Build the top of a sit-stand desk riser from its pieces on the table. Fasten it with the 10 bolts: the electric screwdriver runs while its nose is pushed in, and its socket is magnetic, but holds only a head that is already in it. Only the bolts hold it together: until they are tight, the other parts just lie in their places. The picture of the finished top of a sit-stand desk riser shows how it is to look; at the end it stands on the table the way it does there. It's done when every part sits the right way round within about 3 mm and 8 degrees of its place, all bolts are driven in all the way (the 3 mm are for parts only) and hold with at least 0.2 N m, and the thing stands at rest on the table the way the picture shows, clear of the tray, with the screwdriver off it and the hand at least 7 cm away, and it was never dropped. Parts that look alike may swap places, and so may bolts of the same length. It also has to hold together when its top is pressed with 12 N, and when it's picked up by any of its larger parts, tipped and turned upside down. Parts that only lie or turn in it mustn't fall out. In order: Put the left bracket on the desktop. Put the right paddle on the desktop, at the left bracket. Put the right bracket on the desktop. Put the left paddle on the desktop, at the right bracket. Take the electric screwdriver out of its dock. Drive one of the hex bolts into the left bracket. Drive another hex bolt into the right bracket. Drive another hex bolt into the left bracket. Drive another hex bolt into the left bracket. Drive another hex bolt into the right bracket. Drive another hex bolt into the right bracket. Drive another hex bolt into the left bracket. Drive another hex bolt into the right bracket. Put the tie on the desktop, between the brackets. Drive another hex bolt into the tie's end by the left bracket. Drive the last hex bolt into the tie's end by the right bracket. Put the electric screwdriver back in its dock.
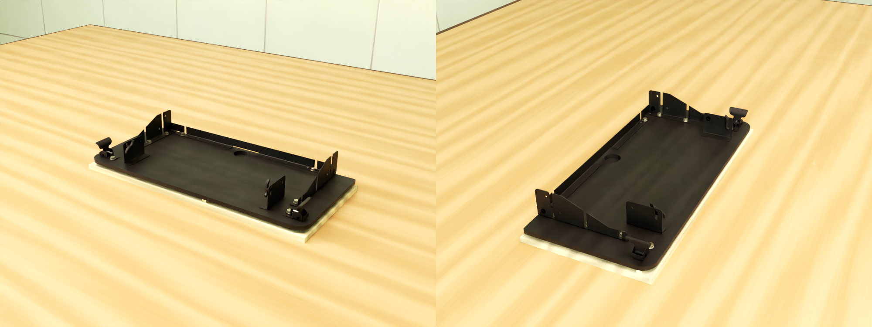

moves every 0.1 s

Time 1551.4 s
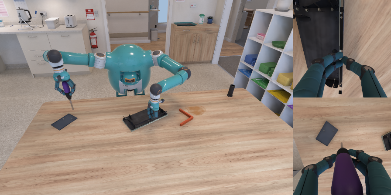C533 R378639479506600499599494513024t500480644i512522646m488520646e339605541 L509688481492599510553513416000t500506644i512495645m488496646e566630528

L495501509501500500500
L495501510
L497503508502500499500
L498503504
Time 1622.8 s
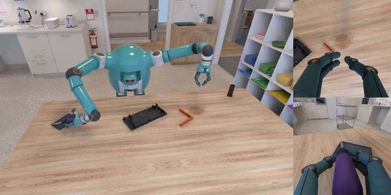C533 R370690470412541522521492598024t500480644i512522646m488520646e384620503 L595644519501600500599499487010t500514646i512488646m488487647e600604591

R515496497
R512496497
R509499499
R506497498
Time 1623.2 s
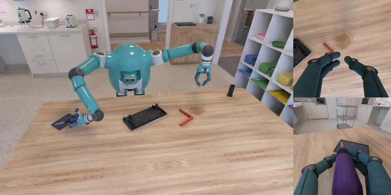C533 R375689469412541522521492598024t500480644i512522646m488520646e388620502 L596644519501600500599499487010t500514646i512488646m488487647e600603591

hold
hold
hold
hold
hold
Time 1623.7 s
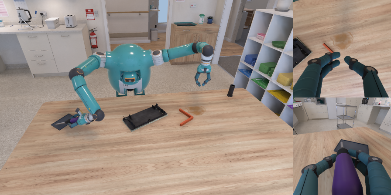C533 R376688468412541522521492598024t500480644i512522646m488520646e389620501 L596644519501600500599499487010t500514646i512488646m488487647e600603591

hold
R500499500500501500500
hold
hold
hold
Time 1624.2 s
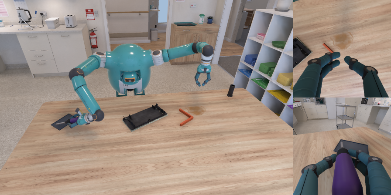C533 R376688468412541523522492597024t500480644i512522646m488520646e389620501 L596644519501600500599499487010t500514646i512488646m488487647e600603591

hold
hold
hold
hold
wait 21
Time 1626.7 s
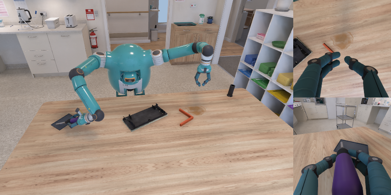C533 R376688468412541523522492597024t500480644i512522646m488520646e389620501 L596644519501600500599499487010t500514646i512488646m488487647e600603591

hold
hold
hold
hold
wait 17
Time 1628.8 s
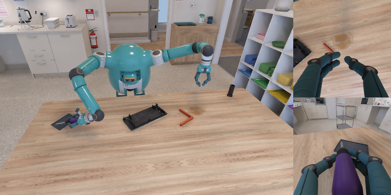C533 R376688468412541523522492597024t500480644i512522646m488520646e389620501 L596644519501600500599499487010t500514646i512488646m488487647e600603591

hold
hold
hold
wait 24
R500495501
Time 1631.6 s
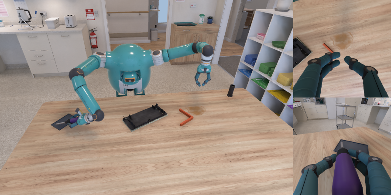C533 R376688468412541523522492597024t500480644i512522646m488520646e389620501 L596644519501600500599499487010t500514646i512488646m488487647e600603591

R501485501
R506474501500499499500e501475502
R518468503499496496500 Le500502500
R530467506499494494500e506465505
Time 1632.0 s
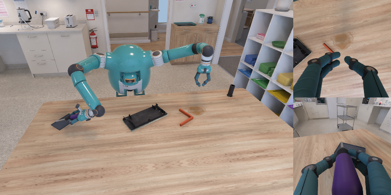C533 R379680469412543520519492598024t500480644i512522646m488520646e389612502 L595644518501600500599499487010t500514646i512488646m488487647e600604591

R540471507499493492500e513466505 Le500497502
R544483509500492491500
R545484509499491490500e510480504
R544482509499491489500e511476506
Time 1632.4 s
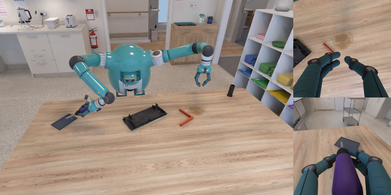C533 R397670472417555509505492600024t500480644i512522646m488520646e394600504 L596644518501600500599499487010t500514646i512488646m488487647e600603591

R542485510500490488500e513473508
R541485510501489487500
R540483510501488486500
R538485509502488486500e500484508
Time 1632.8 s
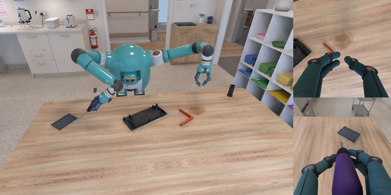C533 R416664476429570496487492599024t500480644i512522646m488520646e397590508 L596644519501600500599499487010t500514646i512488646m488487647e600603591

R536485507502488486500
R535485506503488485500
R534485505504487485500
R533488504505487486500e497493504
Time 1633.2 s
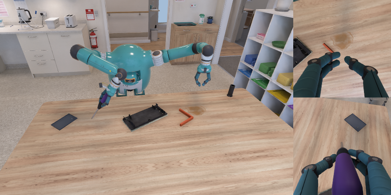C533 R431658479447584488467493594024t500480644i512522646m488520646e396586510 L596644519501600500599499487010t500514646i512488646m488487647e600604591

R533489501505487486500
R533489499506487486500
R532490498507487487500
R532490496507488488500
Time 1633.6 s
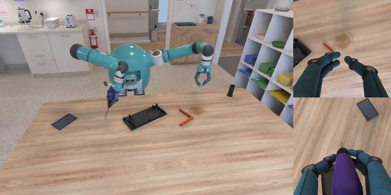C533 R446654479467594487448494585024t500480644i512522646m488520646e396585510 L596644519501600500599499487010t500514646i512488646m488487647e600604591

R534492495507488488500
R536493494507488489500
R537495493507489490500
R538496492507490490500
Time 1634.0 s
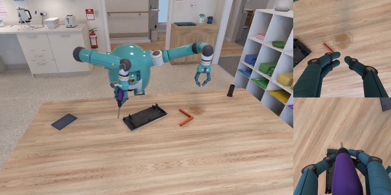C533 R462651477485599494433495574024t500480644i512522646m488520646e401589508 L596644519501600500599499487010t500514646i512488646m488487647e600604591

R539498492507490491500
R539501492507491493500e532512495
R539507492506492494500
R533514493505494494500
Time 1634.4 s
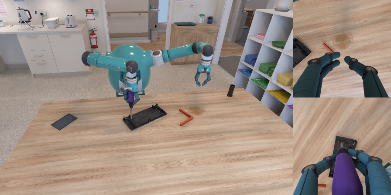C533 R479652473496600503423495564024t500480644i512522646m488520646e415595505 L596644519501600500599499487010t500514646i512488646m488487647e600603591

R519523495503496496500
R507524497
R501518499e501507498
R500511500 Le500500501
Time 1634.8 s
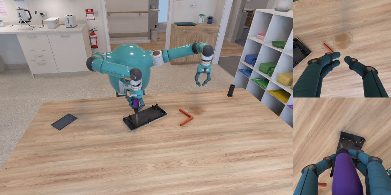C533 R484662472500600506421496561024t500480644i512522646m488520646e419602504 L595644518501600500599499487010t500514646i512488646m488487647e600604591

hold
R500498500
hold
hold
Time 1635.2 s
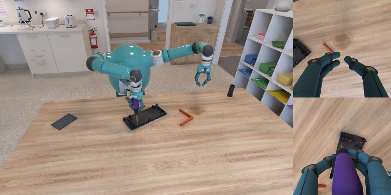C533 R484663472500600506421496561024t500480644i512522646m488520646e419601504 L596644519501600500599499487010t500514646i512488646m488487647e600603591

hold
hold
hold
hold
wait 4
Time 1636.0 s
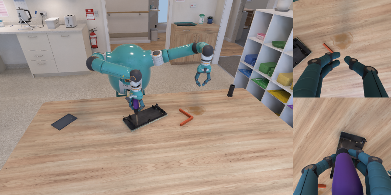C533 R484663472500600506421496561024t500480644i512522646m488520646e419601504 L596644519501600500599499487010t500514646i512488646m488487647e600603591

hold
hold
hold
hold
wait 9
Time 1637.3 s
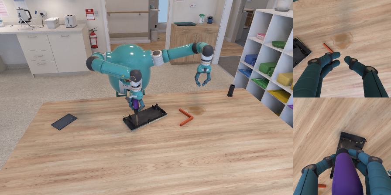C533 R484663472500600506421496561024t500480644i512522646m488520646e419601504 L596644519501600500599499487010t500514646i512488646m488487647e600603591

hold
hold
Rt500526487
hold
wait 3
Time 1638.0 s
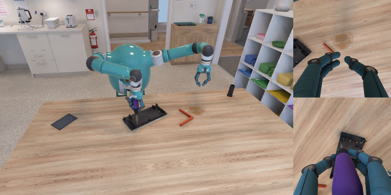C533 R484663472500600506421496561024t500480644i512522646m488520646e419601504 L596644519501600500599499487010t500514646i512488646m488487647e600603591

Ri500475489
hold
hold
hold
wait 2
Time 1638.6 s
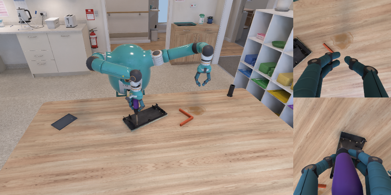C533 R484663472500600506421496561024t500480644i512522646m488520646e419601504 L596644519501600500599499487010t500514646i512488646m488487647e600603591

hold
hold
hold
hold
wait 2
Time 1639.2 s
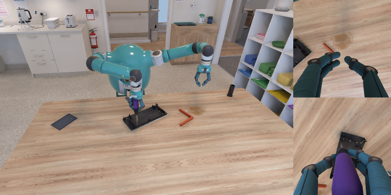C533 R484663472500600506421496561024t500480644i512522646m488520646e419601504 L596644519501600500599499487010t500514646i512488646m488487647e600603591

hold
hold
hold
hold
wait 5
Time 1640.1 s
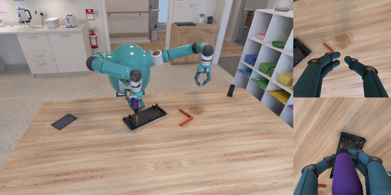C533 R484663472500600506421496561024t500480644i512522646m488520646e419601504 L596644519501600500599499487010t500514646i512488646m488487647e600603591

hold
hold
hold
hold
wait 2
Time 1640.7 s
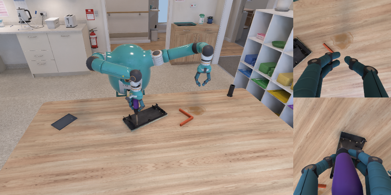C533 R484663472500600506421496561024t500480644i512522646m488520646e419601504 L596644519501600500599499487010t500514646i512488646m488487647e600603591

hold
hold
hold
hold
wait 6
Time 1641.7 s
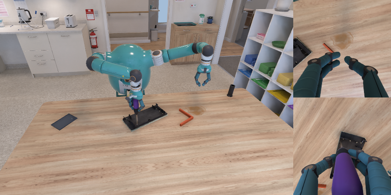C533 R484663472500600506421496561024t500480644i512522646m488520646e419601504 L596644519501600500599499487010t500514646i512488646m488487647e600603591

hold
hold
hold
hold
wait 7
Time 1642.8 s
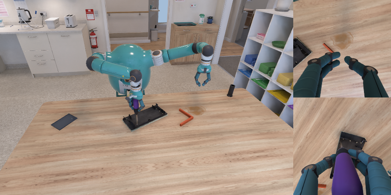C533 R484663472500600506421496561024t500480644i512522646m488520646e419601504 L596644519501600500599499487010t500514646i512488646m488487647e600603591

hold
hold
hold
hold
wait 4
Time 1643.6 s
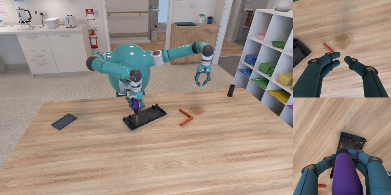C533 R484663472500600506421496561024t500480644i512522646m488520646e419601504 L596644519501600500599499487010t500514646i512488646m488487647e600603591

hold
hold
hold
hold
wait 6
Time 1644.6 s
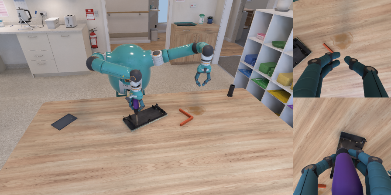C533 R484663472500600506421496561024t500480644i512522646m488520646e419601504 L596644519501600500599499487010t500514646i512488646m488487647e600603591

hold
hold
hold
hold
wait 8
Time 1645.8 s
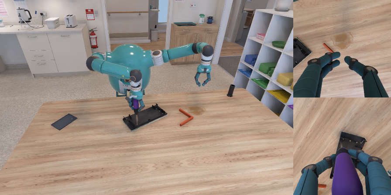C533 R484663472500600506421496561024t500480644i512522646m488520646e419601504 L596644519501600500599499487010t500514646i512488646m488487647e600603591

hold
hold
hold
hold
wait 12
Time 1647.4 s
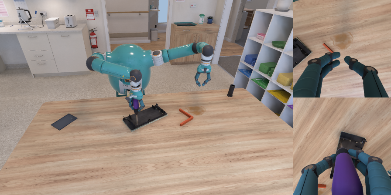C533 R484663472500600506421496561024t500480644i512522646m488520646e419601504 L596644519501600500599499487010t500514646i512488646m488487647e600603591

hold
hold
hold
hold
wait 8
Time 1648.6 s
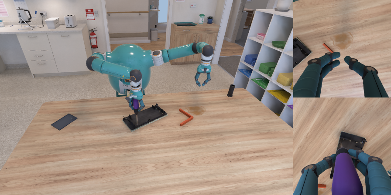C533 R484663472500600506421496561024t500480644i512522646m488520646e419601504 L596644519501600500599499487010t500514646i512488646m488487647e600603591

hold
hold
hold
hold
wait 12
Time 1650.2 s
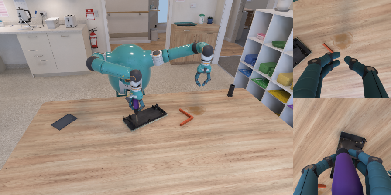C533 R484663472500600506421496561024t500480644i512522646m488520646e419601504 L596644519501600500599499487010t500514646i512488646m488487647e600603591

hold
hold
hold
hold
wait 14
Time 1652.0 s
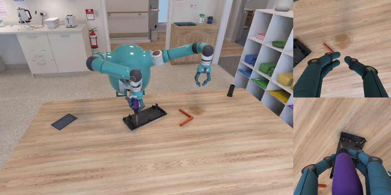C533 R484663472500600506421496561024t500480644i512522646m488520646e419601504 L596644519501600500599499487010t500514646i512488646m488487647e600603591

hold
hold
hold
hold
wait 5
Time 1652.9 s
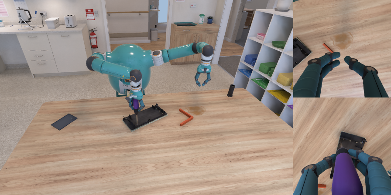C533 R484663472500600506421496561024t500480644i512522646m488520646e419601504 L596644519501600500599499487010t500514646i512488646m488487647e600603591

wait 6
Rt500526488
hold
hold
hold
hold
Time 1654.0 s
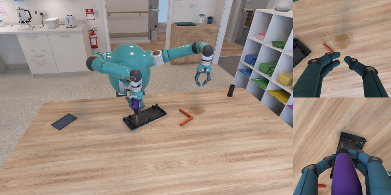C533 R484663472500600506421496561024t500480644i512522646m488520646e419601504 L596644519501600500599499487010t500514646i512488646m488487647e600603591

Rt500526487
hold
hold
hold
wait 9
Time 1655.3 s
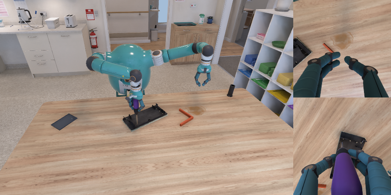C533 R484663472500600506421496561024t500480644i512522646m488520646e419601504 L596644519501600500599499487010t500514646i512488646m488487647e600603591

hold
hold
hold
hold
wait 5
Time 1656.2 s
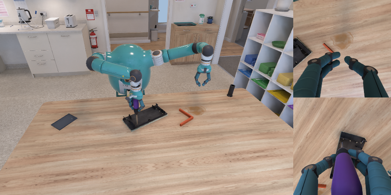C533 R484663472500600506421496561024t500480644i512522646m488520646e419601504 L596644519501600500599499487010t500514646i512488646m488487647e600603591

hold
hold
hold
hold
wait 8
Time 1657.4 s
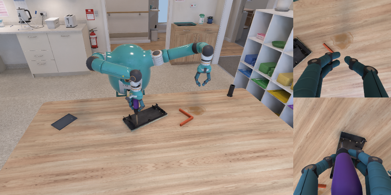C533 R484663472500600506421496561024t500480644i512522646m488520646e419601504 L596644519501600500599499487010t500514646i512488646m488487647e600603591

hold
hold
hold
hold
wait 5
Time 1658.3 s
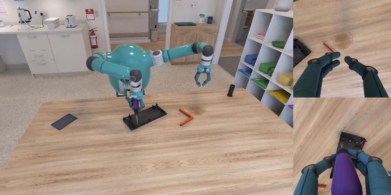C533 R484663472500600506421496561024t500480644i512522646m488520646e419601504 L596644519501600500599499487010t500514646i512488646m488487647e600603591

hold
hold
hold
hold
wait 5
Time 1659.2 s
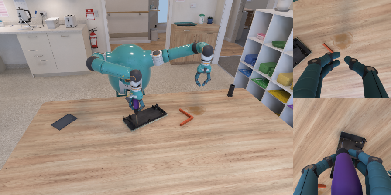C533 R484663472500600506421496561024t500480644i512522646m488520646e419601504 L596644519501600500599499487010t500514646i512488646m488487647e600603591

hold
hold
hold
hold
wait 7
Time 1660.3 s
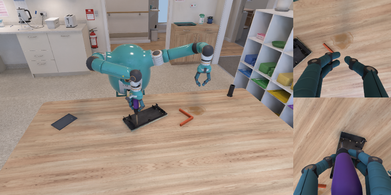C533 R484663472500600506421496561024t500480644i512522646m488520646e419601504 L596644519501600500599499487010t500514646i512488646m488487647e600603591

hold
hold
hold
hold
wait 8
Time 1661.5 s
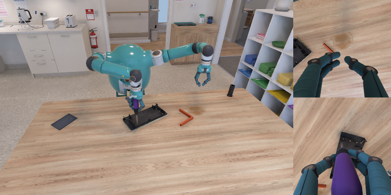C533 R484663472500600506421496561024t500480644i512522646m488520646e419601504 L596644519501600500599499487010t500514646i512488646m488487647e600603591

hold
hold
hold
hold
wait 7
